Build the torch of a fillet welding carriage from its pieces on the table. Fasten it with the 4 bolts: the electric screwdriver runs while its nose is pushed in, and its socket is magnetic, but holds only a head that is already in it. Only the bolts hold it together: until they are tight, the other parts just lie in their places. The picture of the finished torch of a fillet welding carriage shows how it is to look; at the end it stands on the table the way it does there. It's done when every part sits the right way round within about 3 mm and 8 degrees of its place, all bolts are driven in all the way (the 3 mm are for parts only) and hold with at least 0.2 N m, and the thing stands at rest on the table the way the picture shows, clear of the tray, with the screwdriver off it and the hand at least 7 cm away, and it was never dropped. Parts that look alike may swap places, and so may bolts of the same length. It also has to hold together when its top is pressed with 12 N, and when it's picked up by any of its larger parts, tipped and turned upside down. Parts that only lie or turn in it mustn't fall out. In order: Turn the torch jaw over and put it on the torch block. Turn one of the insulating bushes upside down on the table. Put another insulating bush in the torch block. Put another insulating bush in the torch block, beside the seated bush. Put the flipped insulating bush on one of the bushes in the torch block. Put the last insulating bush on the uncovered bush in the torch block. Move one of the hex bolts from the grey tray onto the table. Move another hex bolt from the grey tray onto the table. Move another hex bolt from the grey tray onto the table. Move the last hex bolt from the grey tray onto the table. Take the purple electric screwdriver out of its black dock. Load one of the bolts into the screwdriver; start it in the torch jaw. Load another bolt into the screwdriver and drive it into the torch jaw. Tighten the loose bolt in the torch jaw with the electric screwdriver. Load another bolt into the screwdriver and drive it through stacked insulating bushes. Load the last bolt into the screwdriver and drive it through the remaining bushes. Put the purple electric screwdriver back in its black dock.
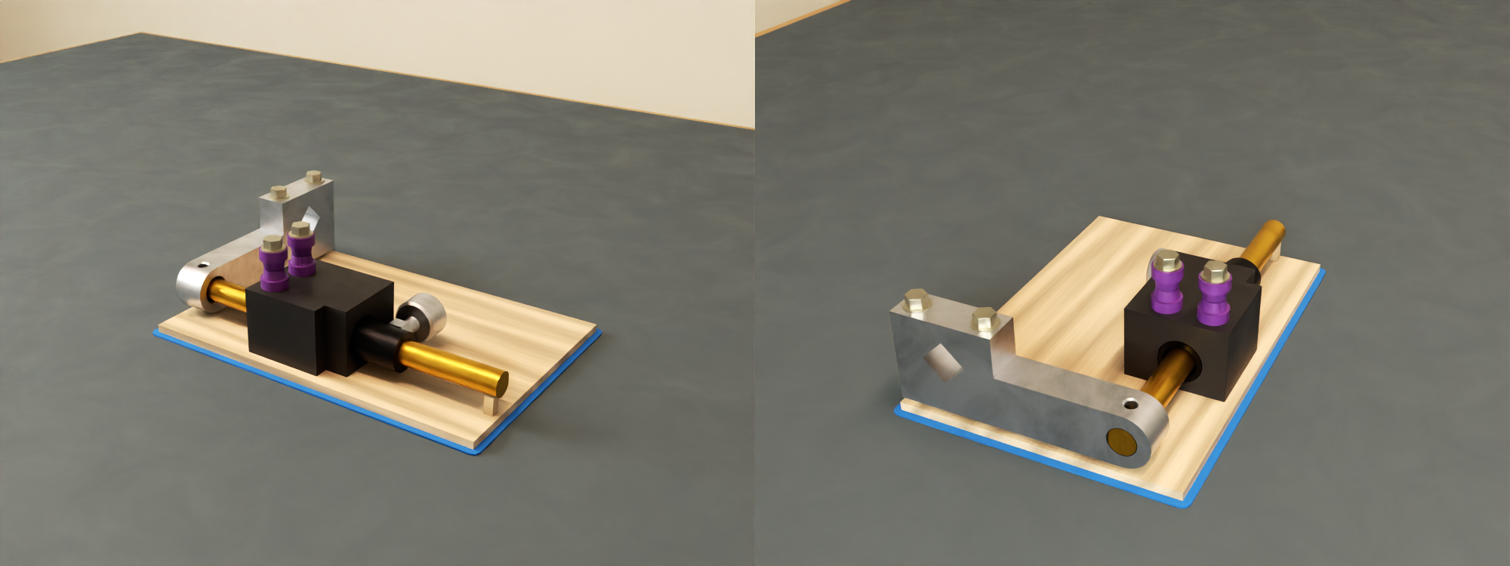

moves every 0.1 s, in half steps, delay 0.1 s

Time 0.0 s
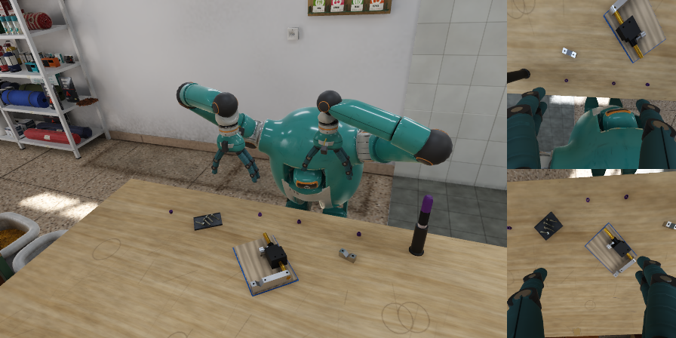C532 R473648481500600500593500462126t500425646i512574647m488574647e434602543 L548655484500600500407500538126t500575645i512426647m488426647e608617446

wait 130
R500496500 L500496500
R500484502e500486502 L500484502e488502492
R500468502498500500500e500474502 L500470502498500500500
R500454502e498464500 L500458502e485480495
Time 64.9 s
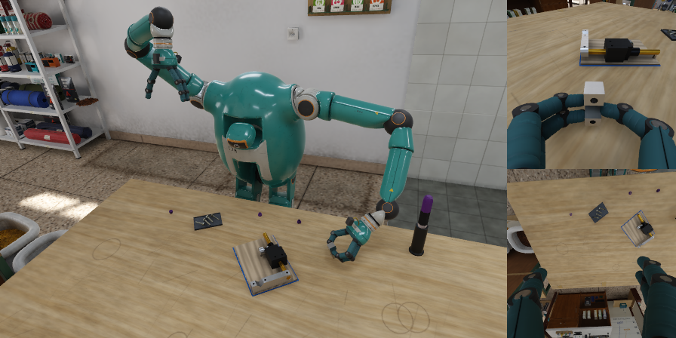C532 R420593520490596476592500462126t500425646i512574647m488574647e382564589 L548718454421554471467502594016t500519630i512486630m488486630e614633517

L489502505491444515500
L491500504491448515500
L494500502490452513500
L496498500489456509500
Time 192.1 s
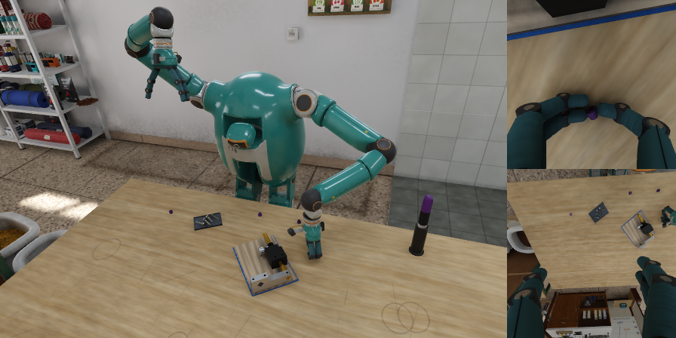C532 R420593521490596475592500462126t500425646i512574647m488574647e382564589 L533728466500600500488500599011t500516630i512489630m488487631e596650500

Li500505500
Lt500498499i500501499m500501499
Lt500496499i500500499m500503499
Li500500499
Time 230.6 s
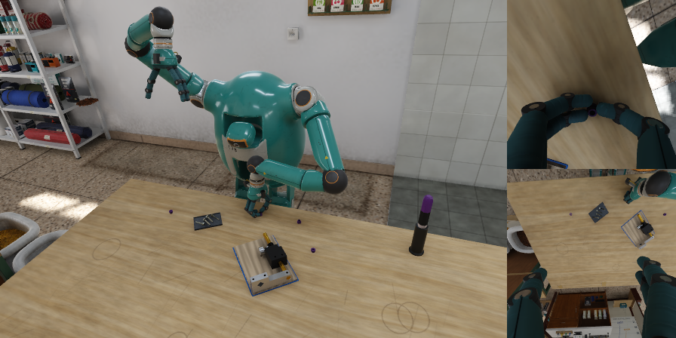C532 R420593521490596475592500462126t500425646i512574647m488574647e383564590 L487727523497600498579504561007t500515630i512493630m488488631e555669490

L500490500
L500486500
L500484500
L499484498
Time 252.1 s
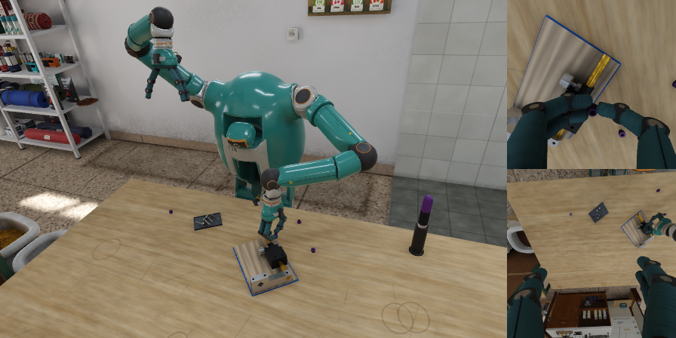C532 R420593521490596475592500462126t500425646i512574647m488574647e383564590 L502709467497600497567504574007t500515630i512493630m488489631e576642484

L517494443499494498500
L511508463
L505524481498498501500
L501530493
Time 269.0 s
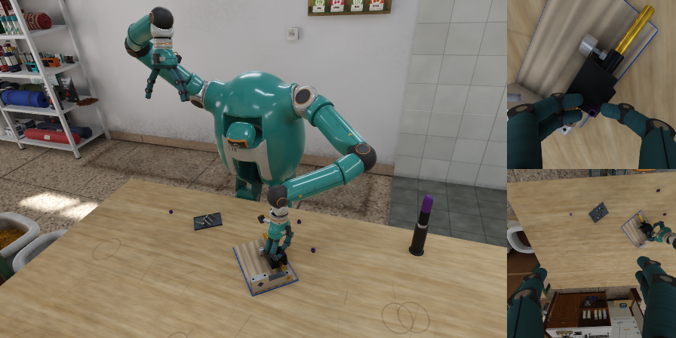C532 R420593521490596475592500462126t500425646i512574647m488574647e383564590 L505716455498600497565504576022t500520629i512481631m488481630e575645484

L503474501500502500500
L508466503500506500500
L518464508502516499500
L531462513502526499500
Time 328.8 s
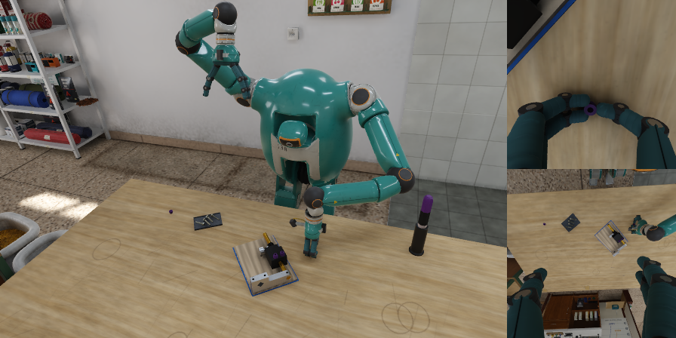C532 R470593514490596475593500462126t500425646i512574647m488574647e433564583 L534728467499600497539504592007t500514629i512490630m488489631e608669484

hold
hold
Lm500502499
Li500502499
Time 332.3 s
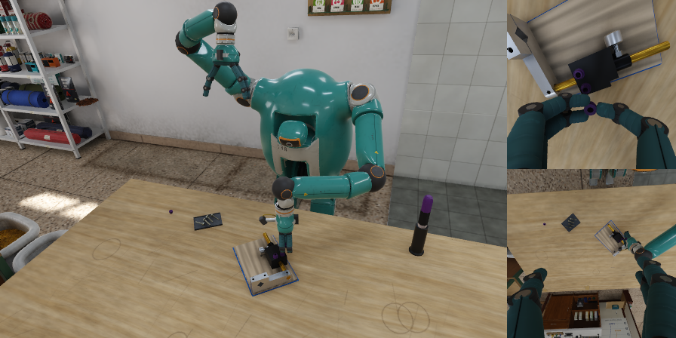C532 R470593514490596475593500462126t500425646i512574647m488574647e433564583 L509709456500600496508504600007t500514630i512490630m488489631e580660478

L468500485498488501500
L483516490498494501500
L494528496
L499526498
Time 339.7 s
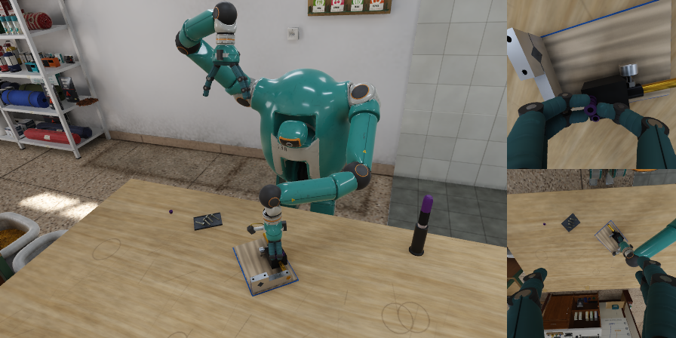C532 R470593514490596475593500462126t500425646i512574647m488574647e433564583 L501713452501600496497504600007t500514629i512490630m488489631e570660480

L500502500
hold
L500502500
L500500500
hold
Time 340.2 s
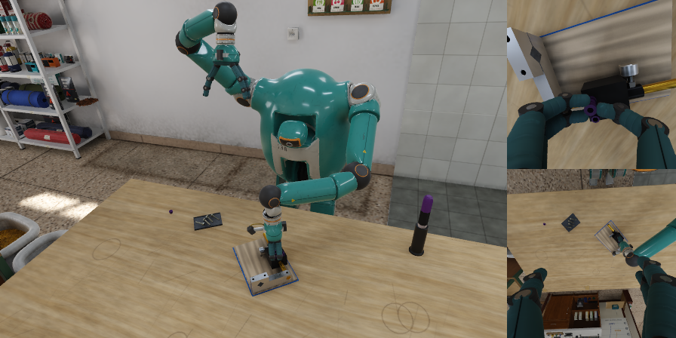C532 R470593514490596475593500462126t500425646i512574647m488574647e433564583 L501714452501600496497504600007t500514629i512490630m488489630e570660480

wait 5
Lt500499500i500501500
Lm500501500
Lt500501500i500499500m500499500
Lt500502500i500498500m500497500
Lt500504500i500496500m500496500
Lt500505500i500494500m500494500
Li500493500m500494500
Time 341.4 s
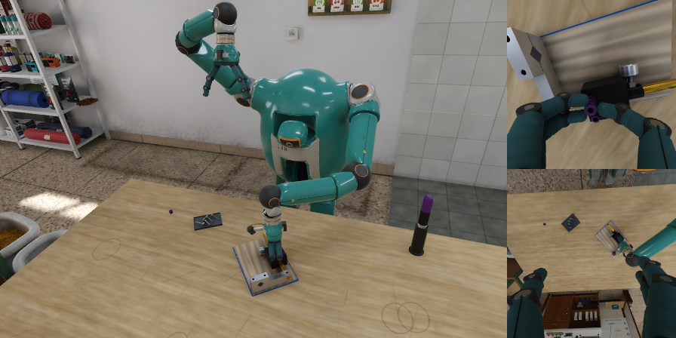C532 R470593514490596475593500462126t500425646i512574647m488574647e433564583 L501714452501600496497504600013t500517629i512488630m488486631e570660480

hold
hold
hold
Li500499500
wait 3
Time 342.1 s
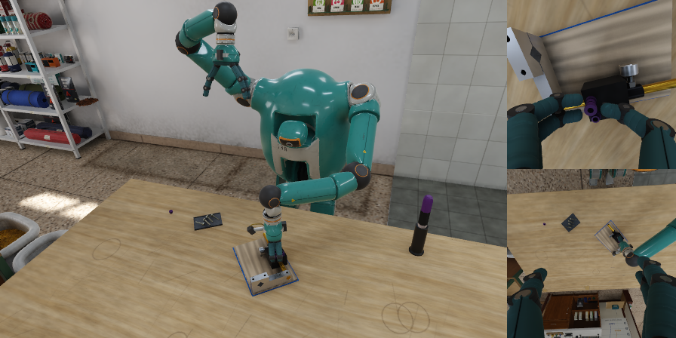C532 R470593514490596475593500462126t500425646i512574647m488574647e433564583 L501714452501600496497504600022t500520629i512481631m488481631e570660480

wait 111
L500498500
L500490500
L499482498
L507474497500506500500
L519470499500512500500
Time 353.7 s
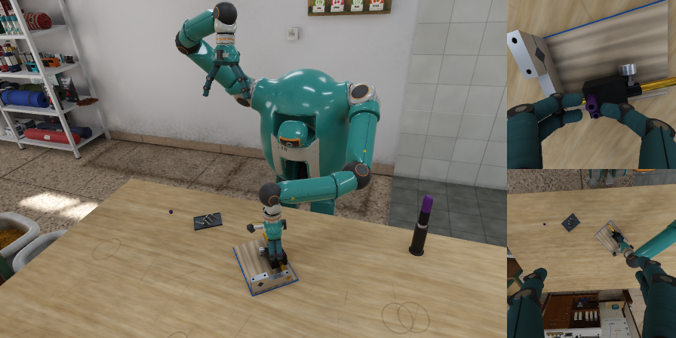C532 R470593514490596475593500462126t500425646i512574647m488574647e433564583 L501710452501600496499504600022t500520629i512481631m488481631e571658480

L540470498500522500500
L562474498502536499500
L578476496502546499500
L586476495502552499500
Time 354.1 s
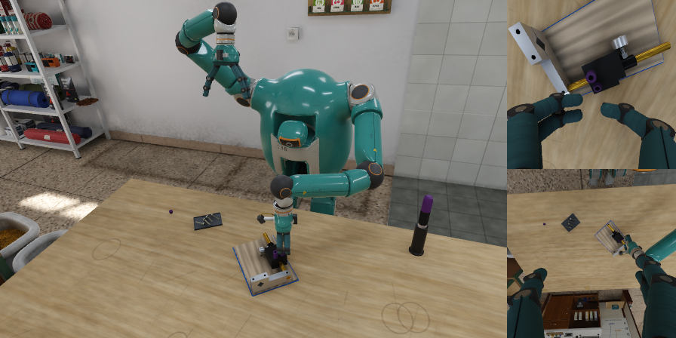C532 R470593514490596475593500462126t500425646i512574647m488574647e433564583 L511705452500600496520504598022t500520629i512481631m488481631e580658477

L590472493504556498500
L590468493504556498500
L588468494504554498500
L589470496504556498500
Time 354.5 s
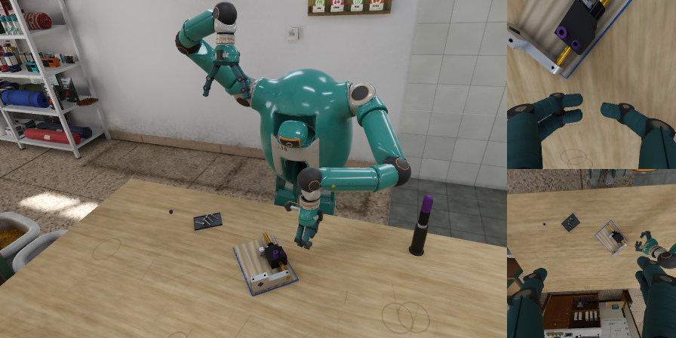C532 R470593514490596475593500462126t500425646i512574647m488574647e433564583 L531698450499600497558503581022t500520629i512481631m488481631e599654475

L588470494502556499500
L590472493501556497500
L590470493501556497500
L590470493501554497500
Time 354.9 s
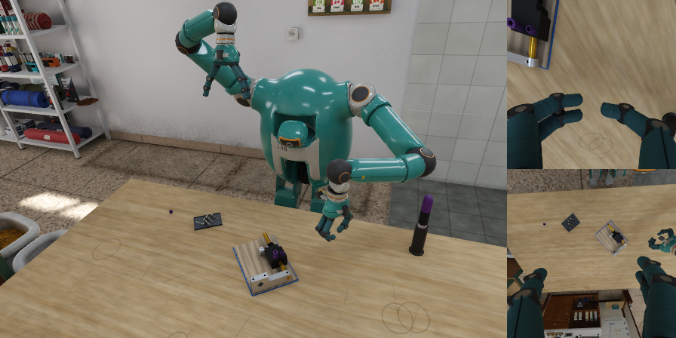C532 R470593514490596475593500462126t500425646i512574647m488574647e433564583 L554691449499600499589501545022t500520629i512481631m488481631e622646478

L580472495501548497500
L566476497502542499500
L544484497502530499500
L524492496501516497500
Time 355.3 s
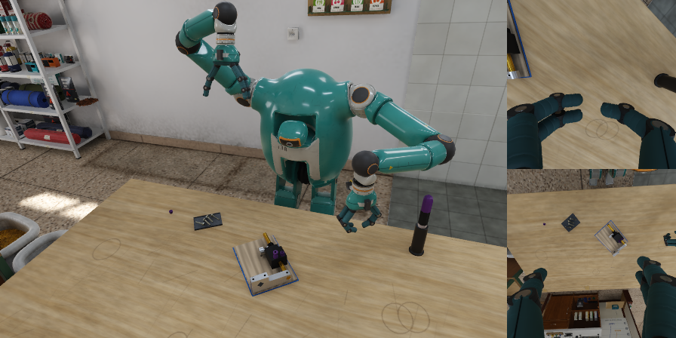C532 R470593514490596475593500462126t500425646i512574647m488574647e433564583 L567686448499600500598501518022t500520629i512481631m488481631e633641481

L510496498
L502498499500502500500
hold
hold
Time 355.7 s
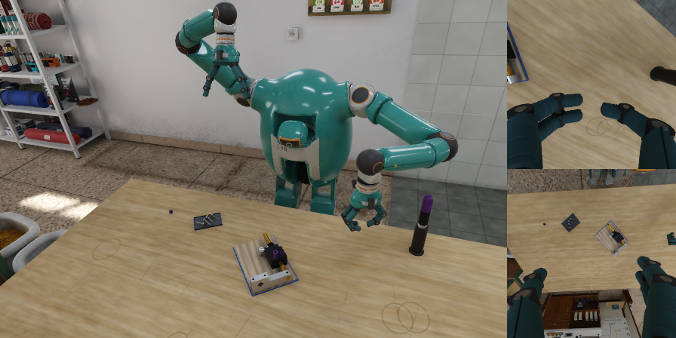C532 R470593514490596475593500462126t500425646i512574647m488574647e433564583 L569685448500600500599500513022t500520629i512481631m488481631e635639482

hold
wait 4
R503504501500500496500
R504508500501500491500
R506510500501500487500e493504509
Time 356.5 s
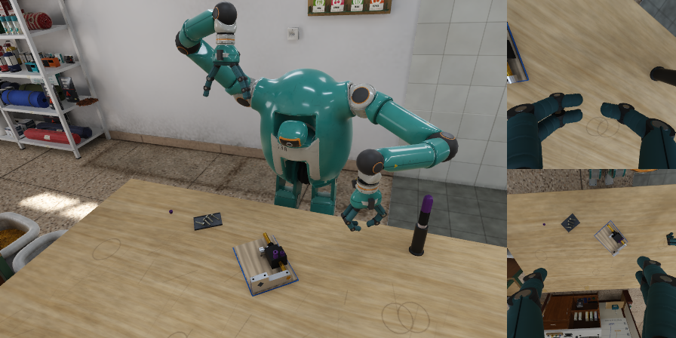C532 R471593514492597476593499462126t500425646i512574647m488574647e433564584 L569685448500600500599500513022t500520629i512481631m488481631e635639482

R509512501501502482500 Le502492499
R512512502502502478500e489506515
R513512501501504471500
R515514500502506467500e482510520
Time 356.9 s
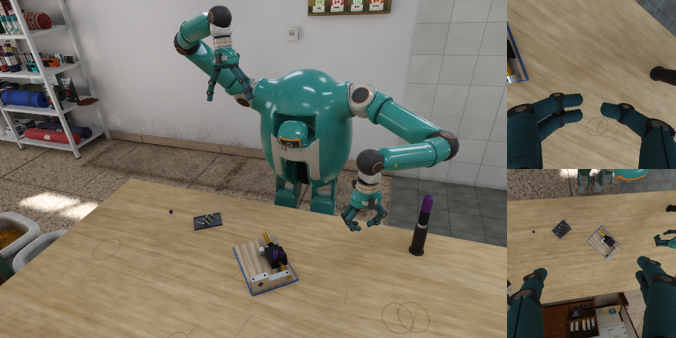C532 R473596515504597476591487461126t500425646i512574647m488574647e431565586 L569685448500600500599500513022t500520629i512481631m488481631e635638482

R517510499502506462500
R521508498500508457500e481512527
R518508492502512452500
R518494491500516448500e478520531
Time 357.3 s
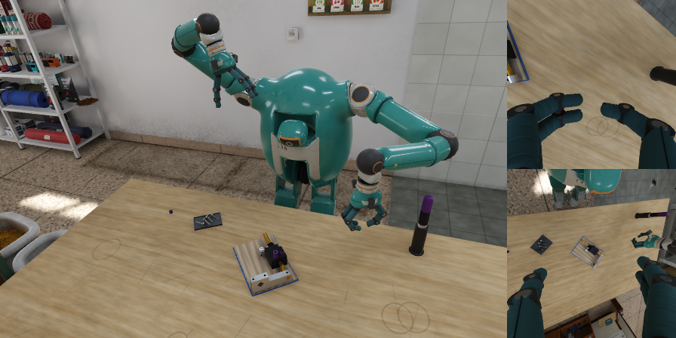C532 R478598514530592477582462456126t500425646i512574647m488574647e427568591 L569685448500600500599500513022t500520629i512481631m488481631e635638482

R512488487498520442500e478520535
R508480482498524438500
R496470476499530434500e474528537
R479470465500536431500
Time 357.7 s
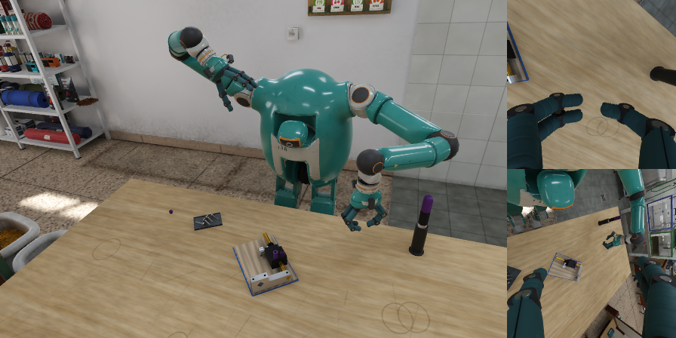C532 R482595511562572469551433447126t500425646i512574647m488574647e421573597 L569685448500600500599500513022t500520629i512481631m488481631e635638482

R462464460501542428500e475536539
R438466454504548425500
R415472451505552424500e476544540
R388486449510558420500
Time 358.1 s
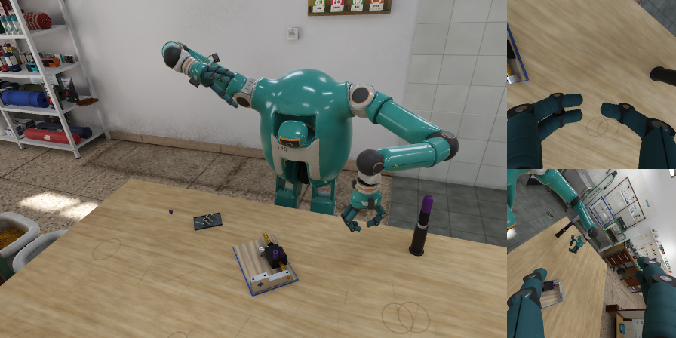C532 R471586500577528443482423439126t500425646i512574647m488574647e414583608 L569685448500600500599500513022t500520629i512481631m488481631e635638482

R366508449515562420500
R345540456521566420500
R333572467526568422500
R330610481533570428500
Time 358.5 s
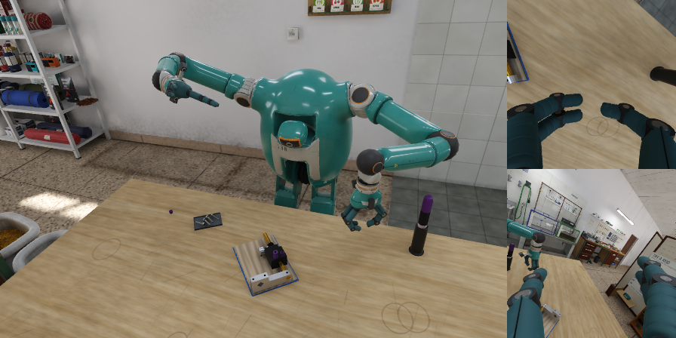C532 R439590489548498412419462456126t500425646i512574647m488574647e410595616 L569685448500600500599500513022t500520629i512481631m488481631e635638482

R337646498539570436500e487558531
R357674516545564451500
R384688528551554472500e488558518
R415676540557540496500e489548511
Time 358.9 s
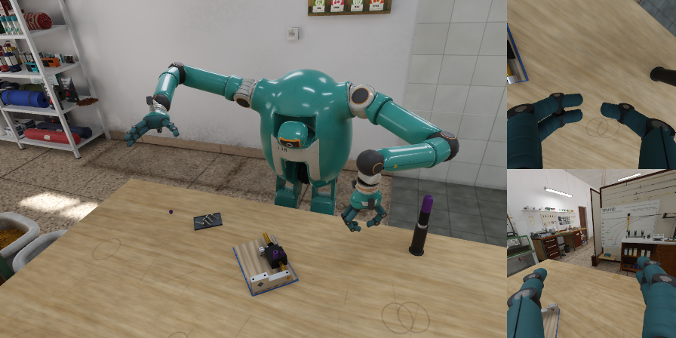C532 R407619489506512401400507494126t500425646i512574647m488574647e408604621 L569686448500600500599500513022t500520629i512481631m488481631e635639482

R441658546560522514500e492536501
R460622545555506527500e494522496
R469596541551492533500e494512492
R476574536547484535500e495506489
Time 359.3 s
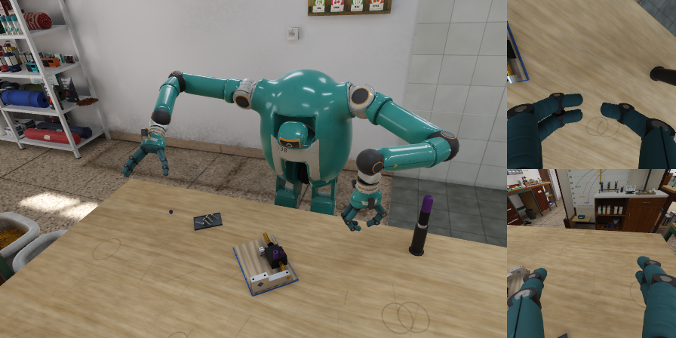C532 R392657500484553417401493514126t500425646i512574647m488574647e406614621 L569685448500600500599500513022t500520629i512481631m488481631e635639482

R480560536544478534500e495502489
R484552535543472532500e495504487
R486540534541468531500e495500489
R491540536539466527500
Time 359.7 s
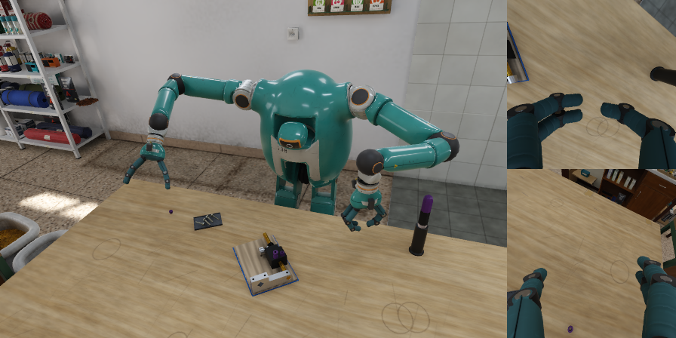C532 R388669507482572433405470493126t500425646i512574647m488574647e405614620 L569685448500600500599500513022t500520629i512481631m488481631e635639481

R493534535538464523500
R496532536537462522500
R499528535535460518500
R501524534533460512500
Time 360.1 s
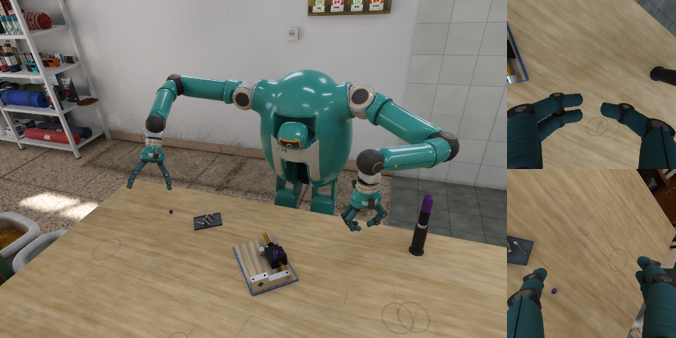C532 R386678515483585451419460458126t500425646i512574647m488574647e404614617 L569685448500600500599500513022t500520629i512481631m488481631e635639481

R503520533530462509500e498500490
R505516533527462508500 Le497496503
R507514532526462506500e498496490
R504508531526464505500
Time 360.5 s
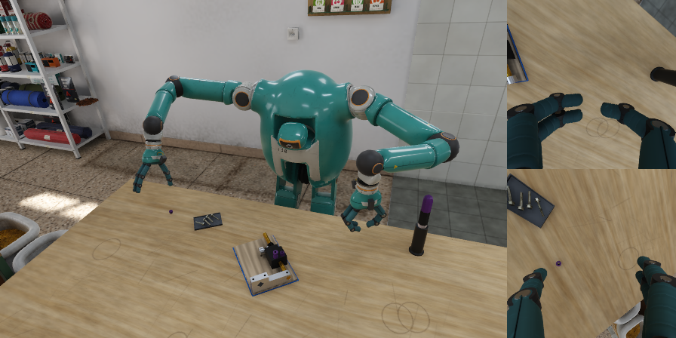C532 R387683523488594468439468428126t500425646i512574647m488574647e404616615 L569686448500600500599500513022t500520629i512481631m488481631e635639481

R508520529524466501500e497498486
R505498522518468501500 Le498492505
R508506525519472499500e499498492
R507504523516474498500 Le497496503
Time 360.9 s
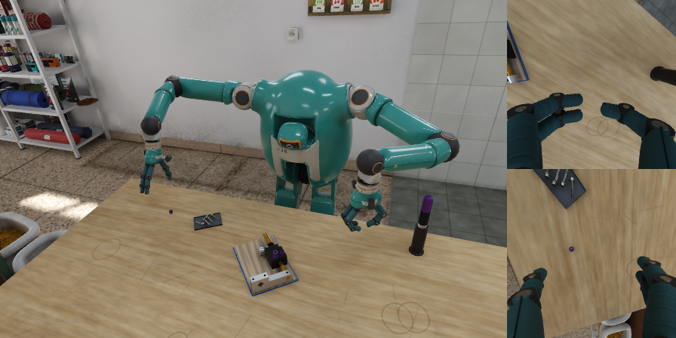C532 R389685529493598482461480410126t500425646i512574647m488574647e403616614 L569685448500600500599500513022t500520629i512481631m488481631e635639482

R508512520516476496500e499496492
R501490513508480499500
R506510515511484495500
R502496510508486499500
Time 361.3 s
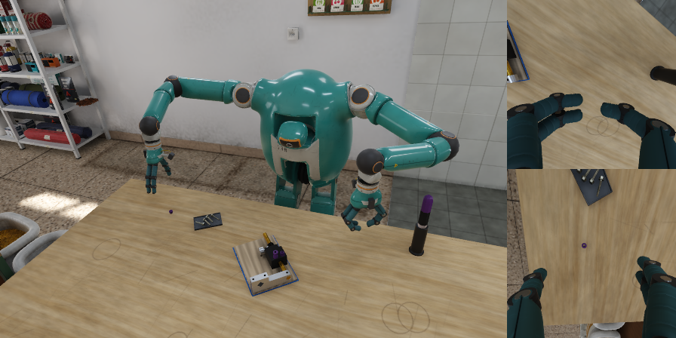C532 R390686534498600491478491403126t500425646i512574647m488574647e403615612 L569686448500600500599500513022t500520629i512481631m488481631e635639482

R504500509506488498500
R502500506504492498500
R502500504
hold
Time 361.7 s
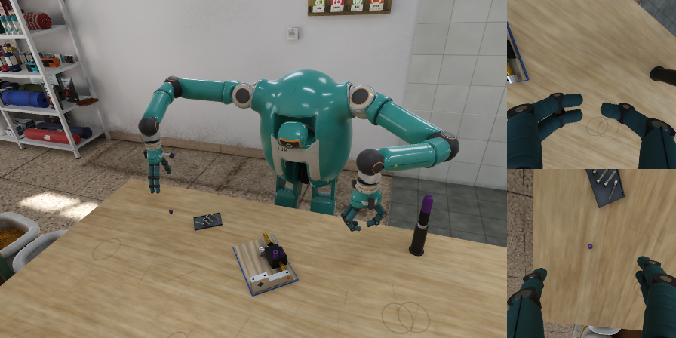C532 R391685536499600496487496401126t500425646i512574647m488574647e403615612 L569685448500600500599500513022t500520629i512481631m488481631e635639482

R500500500
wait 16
Rt500502500i500498500m500498500
R500506500t500511500i500489500m500489500
R500516500t500512500i500488500m500488500
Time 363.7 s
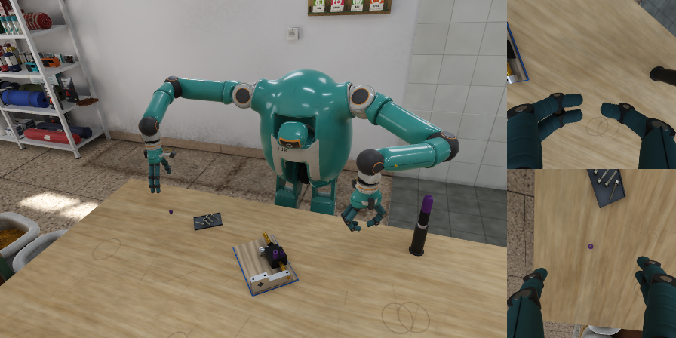C532 R391685536499600496487496401126t500426646i512572647m488572647e403615612 L569685448500600500599500513022t500520629i512481631m488481631e635639482

R500534500t500510500i500489500m500489500e498512494
R500552500t500508499i500490499m500490499
R499562498t500506500i500489500m500489500
R497566499t500506500i500489500m500489500
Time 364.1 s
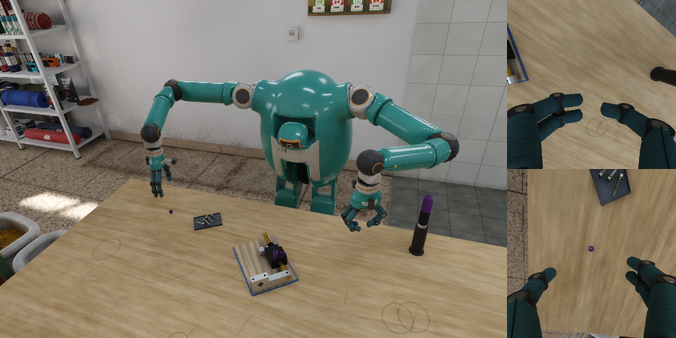C532 R391694536499600496487496401099t500440646i512557647m488557647e402618611 L569685448500600500599500513022t500520629i512481631m488481631e635639481

R500568500t500506500i500488499m500488499
R502566499t500507500i500488495m500488495
R499562498t500508500i500488490m500488490
R498562501t500509499i500487485m500487485e502532490
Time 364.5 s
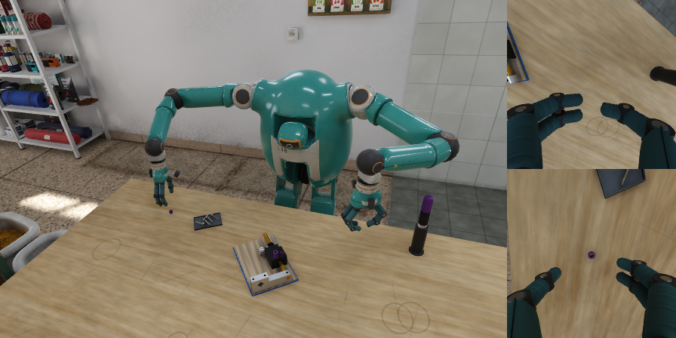C532 R391709536499600496487496401077t500448646i512542644m488542644e402627609 L569685448500600500599500513022t500520629i512481631m488481631e635639481

R501560502t500509496i500489489m500489489
R503550501t500509492i500490493m500490493
R504546505t500509489i500490498m500490498
R497522499t500512487i500494499m500494499
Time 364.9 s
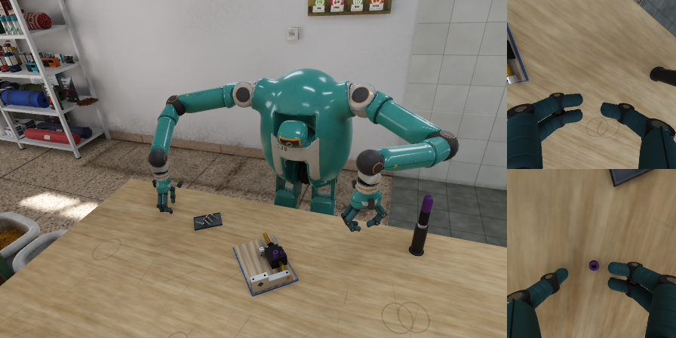C532 R391722536500600496487496401051t500459640i512528631m488528631e402635607 L569686448500600500599500513022t500520629i512481631m488481631e635638482

R498510501t500510491i500495500m500495500
Rt500508495i500495500m500495500
Rt500506499i500496500m500496500
Rt500506500
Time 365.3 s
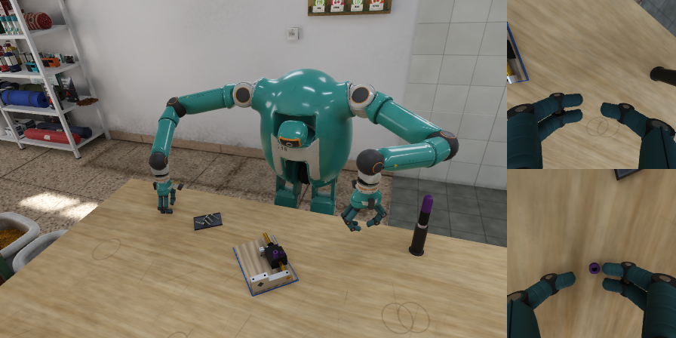C532 R391724536499600496487496401030t500472629i512520631m488520631e403637607 L569685448500600500599500513022t500520629i512481631m488481631e635638482

Rt500505500i500501500m500501500
Rt500505499i500498499m500498499
Rt500508496i500494497m500494497
Rt500511495i500490496m500490496
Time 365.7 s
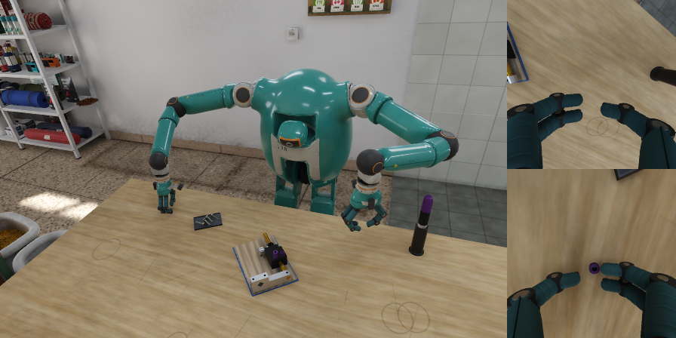C532 R391723536499600496487496401021t500479628i512518630m488518630e403637607 L569685448500600500599500513022t500520629i512481631m488481631e635638482

hold
Rt500497503i500504502m500504502
hold
Ri500507503m500507503
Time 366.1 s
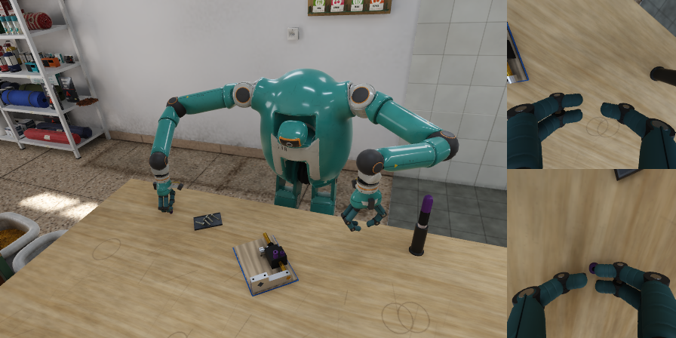C532 R391723536499600496487496401012t500484627i512514628m488514628e403637607 L569685448500600500599500513022t500520629i512481631m488481631e635638482

hold
hold
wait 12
R501506497
R502510495
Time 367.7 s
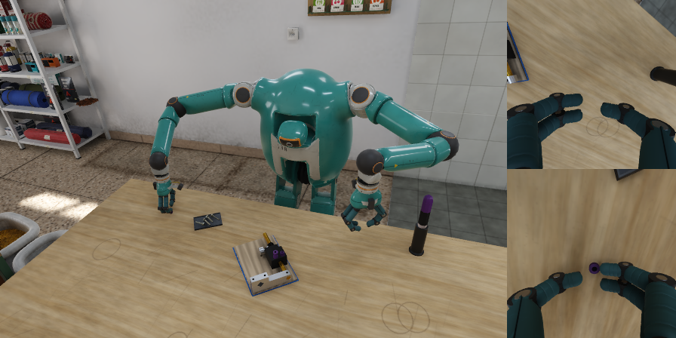C532 R391724536499600496487496401022t500480629i512518630m488518630e403637607 L569685448500600500599500513022t500520629i512481631m488481631e635638482

R503512497
R501510497
R501510497
R503510497
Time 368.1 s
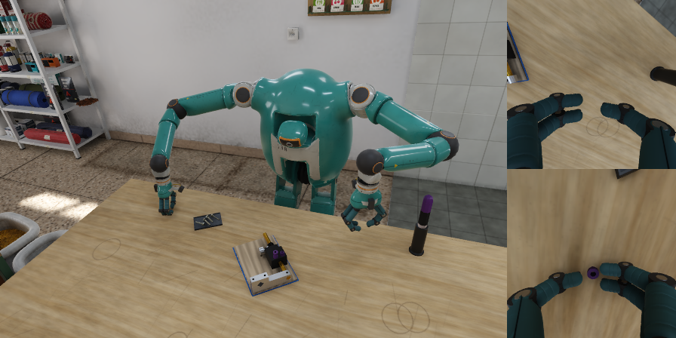C532 R391726535499600496487496401022t500480629i512518630m488518630e403639606 L569685448500600500599500513022t500520629i512481631m488481631e635638482

R502510499
R500506500
R500504500
R500504500
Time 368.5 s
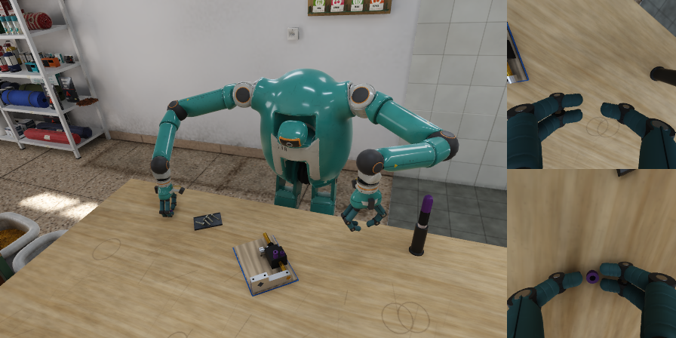C532 R392728535499600496487496401022t500480629i512518630m488518630e403640606 L569685448500600500599500513022t500520629i512481631m488481631e635638482

R500506500
R500506500
R500504500
R500500500
Rt500500501
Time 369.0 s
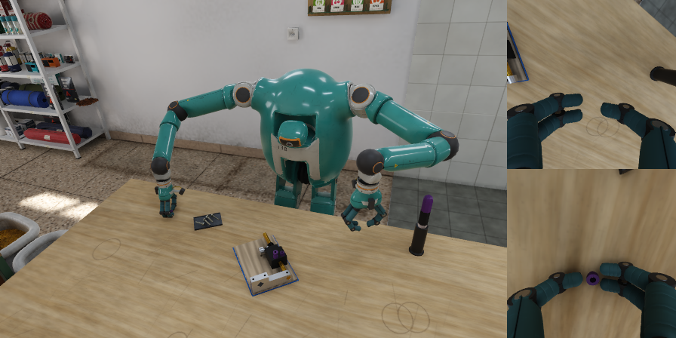C532 R392729535499600496487496401021t500480629i512518630m488518630e403641606 L569685448500600500599500513022t500520629i512481631m488481631e635638482

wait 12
Rt500499500
hold
Rt500499501
hold
hold
hold
Rt500504500i500496500m500496500
Rt500505500
Rt500505500i500495500m500495500
Rt500504500i500495500m500495500
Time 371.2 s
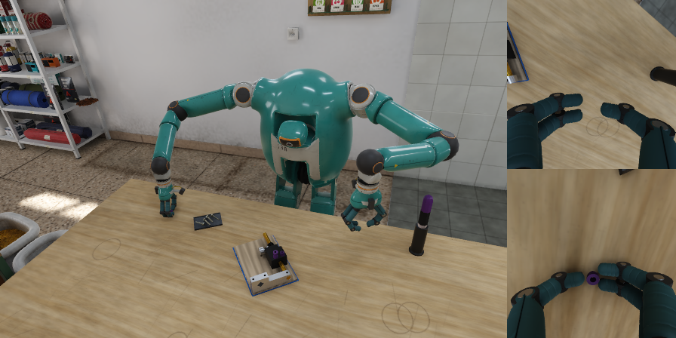C532 R392728535499600496487496401015t500483629i512515630m488515630e403640606 L569685448500600500599500513022t500520629i512481631m488481631e635638482

Rt500503500i500495500m500495500
Rt500503500i500495500m500495500
Rt500498500i500495500m500501500
Rt500498500i500495500m500501500
